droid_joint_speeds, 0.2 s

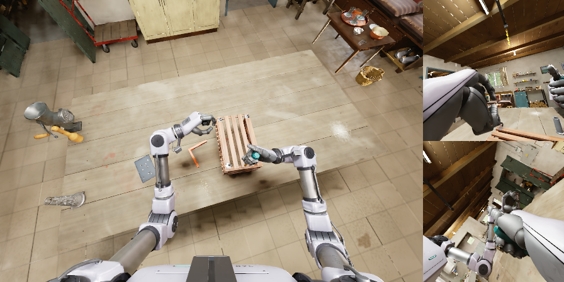R joints -2 27 106 130 -88 16, 318 -135 341, -71 68 19, 70 70 8, 0, tips 65 96 79, 21 36 75, 5 32 69, -11 32 67, -28 43 74. L joints 8 -7 110 73 -70 -33, 498 -10 319, 8 -85 -51, -57 38 -73, 1, tips 16 -35 108, 22 -59 110, 5 -44 74, -11 -40 66, -27 -38 59. Torso joints 702. Base. Head 0 69. Camera 216 0 869, 36 0 -93, 0 -100 0

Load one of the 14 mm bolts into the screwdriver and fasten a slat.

[0.00, -0.01, -0.01, -0.01, -0.01, 0.00, 1.00, 0.000, 0.000, 0.000, 0.000, 0.000, 0.000, 0.000, 0.000, 0.000, 0.000, 0.000, 0.000, 0.000, 0.000, 0.000, 0.00, 0.00, 0.00, 0.00, 0.00, 0.00, 0.98, 0.000, 0.000, 0.000, 0.000, 0.000, 0.000, 0.000, 0.000, 0.000, 0.000, 0.000, 0.000, 0.000, 0.000, 0.000, -0.002, 0.000, 0.000, 0.00, 0.00, 0.00]
